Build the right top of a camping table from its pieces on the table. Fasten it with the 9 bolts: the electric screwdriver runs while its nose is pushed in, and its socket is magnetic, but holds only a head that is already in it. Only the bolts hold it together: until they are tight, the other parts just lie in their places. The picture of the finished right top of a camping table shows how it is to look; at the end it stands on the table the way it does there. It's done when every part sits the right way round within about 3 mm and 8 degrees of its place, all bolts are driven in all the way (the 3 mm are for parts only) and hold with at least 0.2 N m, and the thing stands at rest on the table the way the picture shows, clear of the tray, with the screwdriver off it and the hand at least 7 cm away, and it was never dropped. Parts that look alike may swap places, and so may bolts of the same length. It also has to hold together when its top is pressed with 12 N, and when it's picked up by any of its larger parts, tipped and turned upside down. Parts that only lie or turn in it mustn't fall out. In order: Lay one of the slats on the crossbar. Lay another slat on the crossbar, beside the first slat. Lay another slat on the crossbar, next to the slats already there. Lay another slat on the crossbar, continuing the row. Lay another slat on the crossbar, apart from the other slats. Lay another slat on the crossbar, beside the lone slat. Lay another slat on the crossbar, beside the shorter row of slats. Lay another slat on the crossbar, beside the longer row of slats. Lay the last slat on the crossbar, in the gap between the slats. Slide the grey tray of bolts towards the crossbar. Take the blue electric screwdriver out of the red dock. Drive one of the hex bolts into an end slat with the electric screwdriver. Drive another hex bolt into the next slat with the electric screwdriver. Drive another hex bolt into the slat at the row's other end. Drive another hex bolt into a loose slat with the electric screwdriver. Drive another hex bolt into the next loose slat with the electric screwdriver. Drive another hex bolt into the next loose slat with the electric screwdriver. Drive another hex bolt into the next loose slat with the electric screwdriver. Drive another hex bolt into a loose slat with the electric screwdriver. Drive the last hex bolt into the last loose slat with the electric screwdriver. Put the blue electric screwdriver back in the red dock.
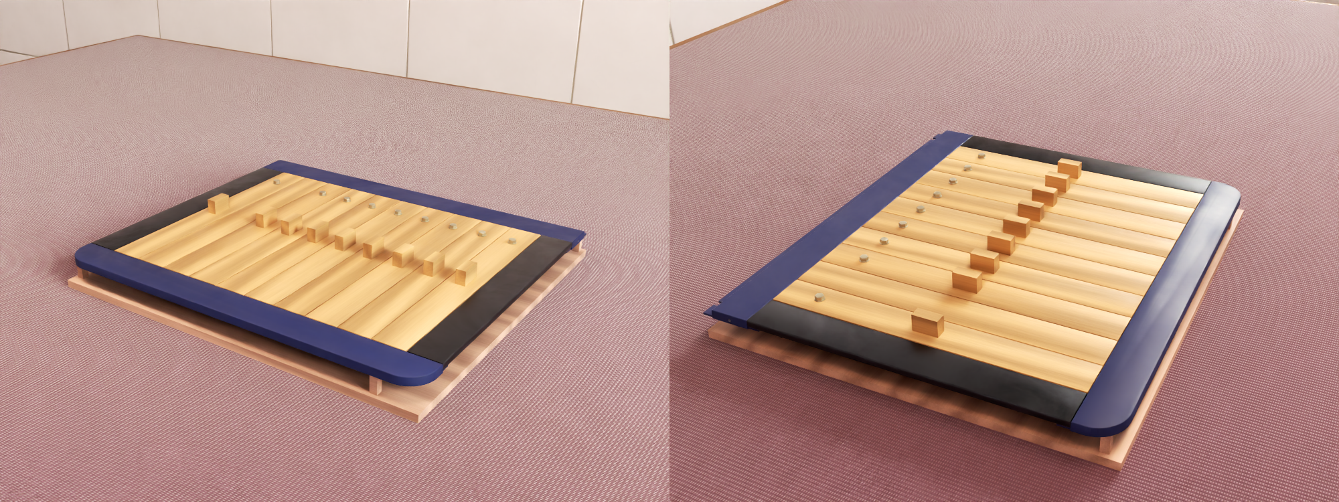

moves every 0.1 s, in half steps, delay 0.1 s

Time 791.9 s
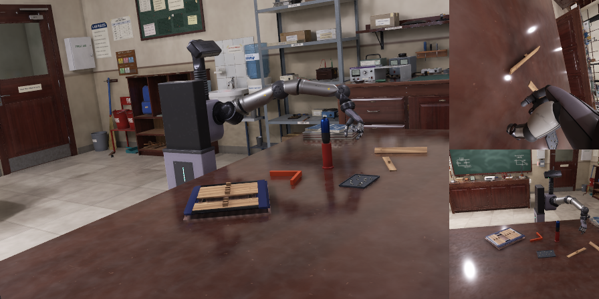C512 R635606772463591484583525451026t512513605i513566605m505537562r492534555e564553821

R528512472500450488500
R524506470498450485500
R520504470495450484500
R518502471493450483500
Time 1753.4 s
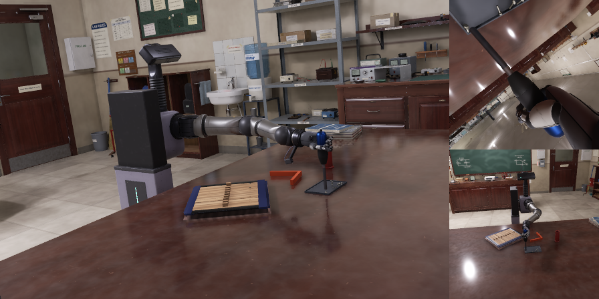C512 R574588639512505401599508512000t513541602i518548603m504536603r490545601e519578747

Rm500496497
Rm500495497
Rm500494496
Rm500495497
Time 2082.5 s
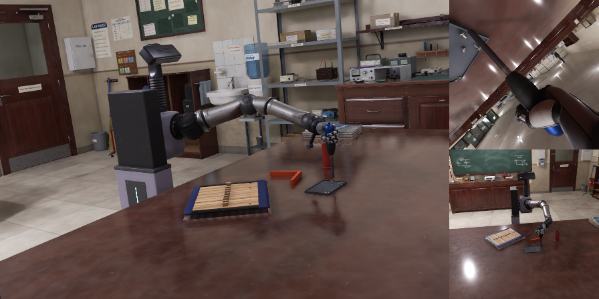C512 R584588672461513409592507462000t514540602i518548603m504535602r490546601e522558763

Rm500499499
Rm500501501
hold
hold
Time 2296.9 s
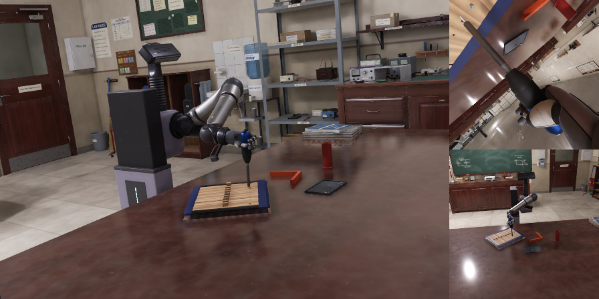C512 R512582652527512405596507528000t512549597i517540599m504531600r491539596e506538745

Rm500497498
hold
Ri499500501m500496497
hold
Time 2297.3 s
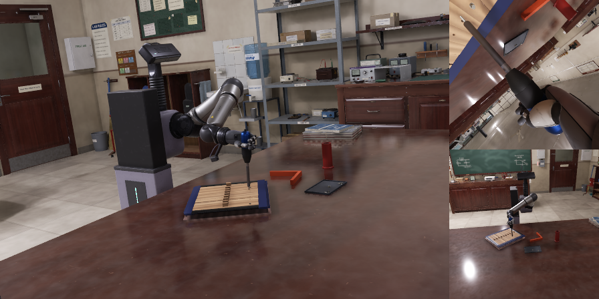C512 R512582652527512405596507528000t512549597i518540599m504531600r491539596e506538745

hold
Ri499499501
hold
hold
hold
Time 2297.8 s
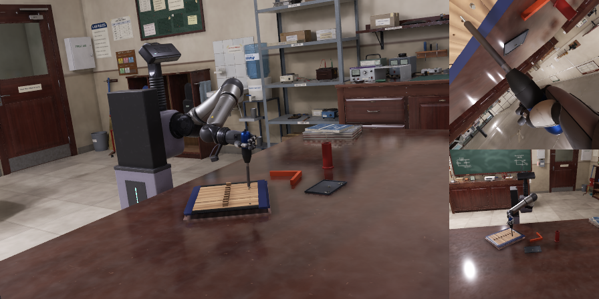C512 R512582652527512405596507528000t512549597i517540599m504530599r491539596e506538745

hold
Rm500497498
hold
Ri500498501
Rm500497499
Ri500499501
Ri499500501
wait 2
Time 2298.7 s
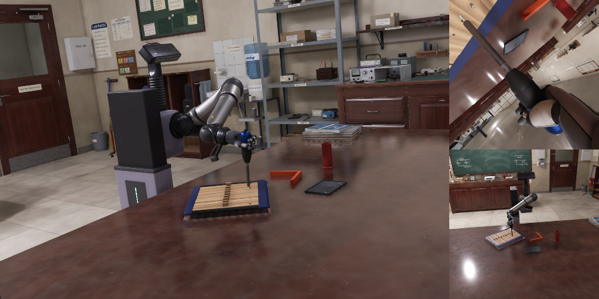C512 R512582652527512405596507528000t512549597i518540599m504531600r491539596e506538745

Rm501496498
Ri500499501
Rm500497498
Rm500498499
Ri499500502
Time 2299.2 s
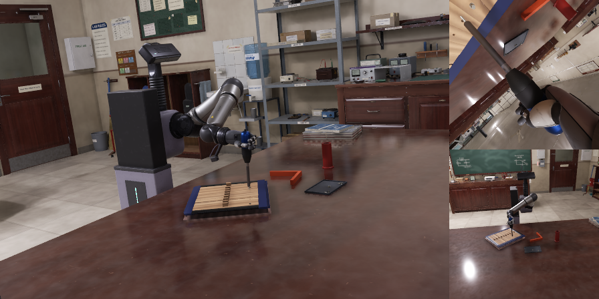C512 R512582652527512405596507528000t512549597i518540599m504531600r491539596e506538745

Rm500496498
hold
Ri499500501
hold
hold
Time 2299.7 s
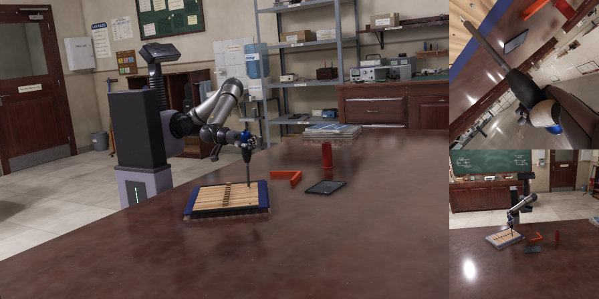C512 R512582652527512405596507528000t512549597i518540599m504531600r491539596e506538745

Ri500499500
Ri500499501
Rm501496497
Rt509513493i499500502
hold
Rm500498499
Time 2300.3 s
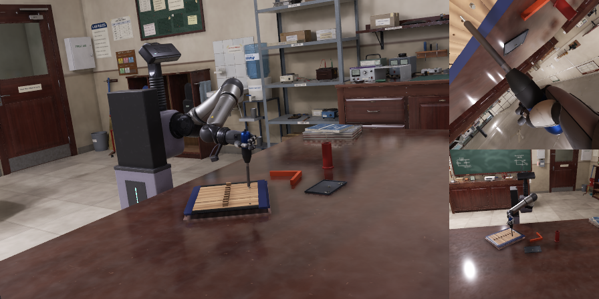C512 R512582652527512405596507528000t512549597i518540599m505531599r491539596e506538745

Rt510514493i500499501m500499500
hold
Rm500497499
Ri499500501
hold
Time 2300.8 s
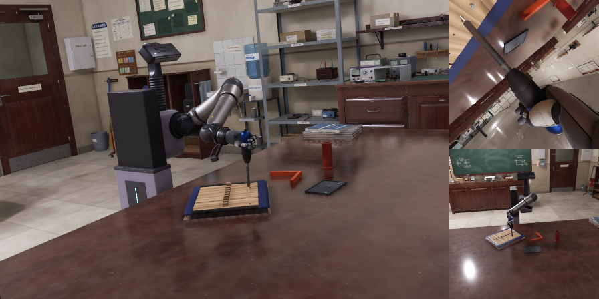C512 R512582652527512405596507528000t512549597i518540599m504531600r491539596e506538745

Rm501496496
Rm501495497
Ri500499501m500496498
Rm500498500
Rm500497499
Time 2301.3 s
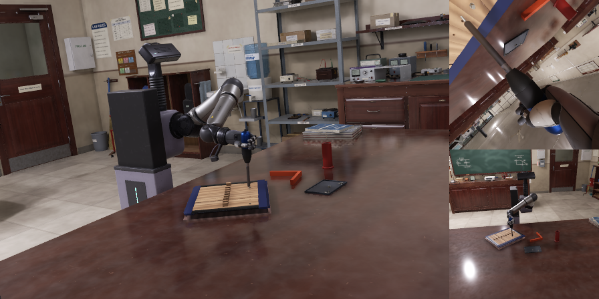C512 R512582652527512405596507528000t512549597i518540599m504531600r491539596e506538745

Ri499500501m500496497
hold
Rm501495496
Ri499499501
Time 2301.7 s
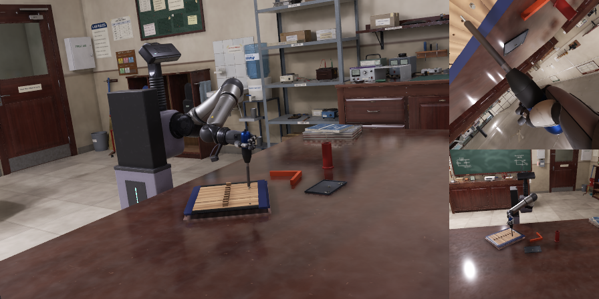C512 R512582652527512405596507528000t512549597i518540599m504531600r491539596e506538745

Rm500496498
Rm500498500
Rm500498499
Rm500497498
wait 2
R499494503m500496498
R500492504
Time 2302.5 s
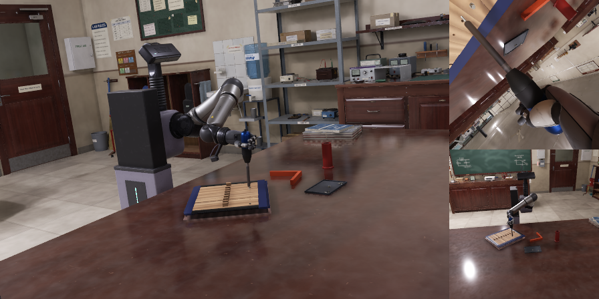C512 R512582652527512405596507528000t512549597i517540599m504531599r491539596e506538745

R503492505t510514492
hold
hold
R500498504
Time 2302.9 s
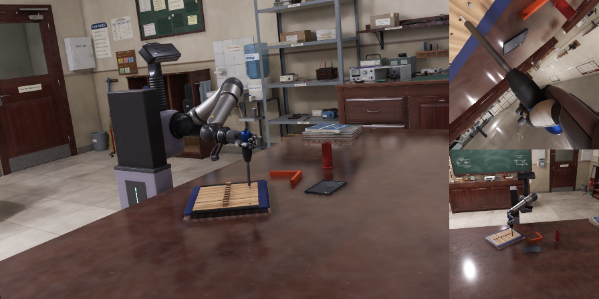C512 R513581652527512405596507528000t512549597i517540599m504531599r491539596e506538746

R498500504
hold
R499500503
R499500503
hold
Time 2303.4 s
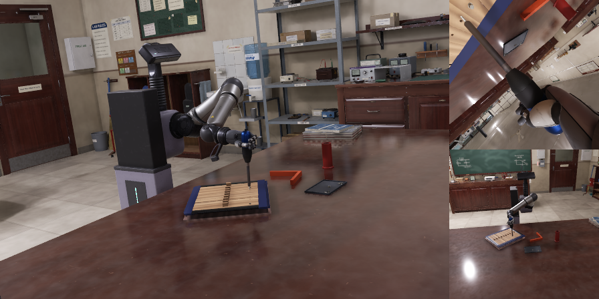C512 R513582652527512405596507528000t512549597i517540599m504531599r491539596e506538746

R500500504
hold
R499496503
hold
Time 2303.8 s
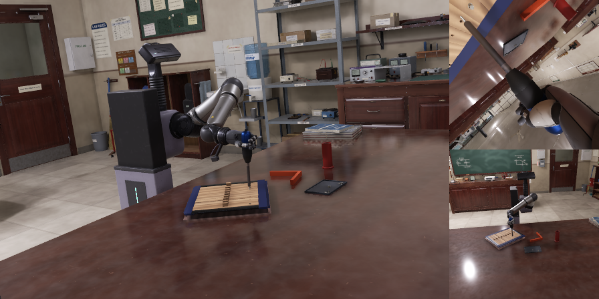C512 R513582652527512405596507528000t512549597i517540599m504531599r491539596e506538746

hold
hold
hold
hold
hold
